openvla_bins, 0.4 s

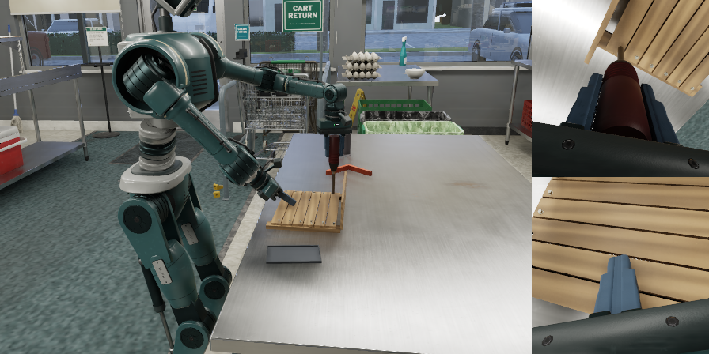R 87 82 1636, 77 53 36, 22 31 -92, 0. L 237 -84 1694, 2 94 33, -100 5 -8, 37. Base. Camera 631, -2 -95 -32

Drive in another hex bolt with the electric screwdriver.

128 128 128 128 128 128 0 128 128 128 128 128 128 0 128 128 128
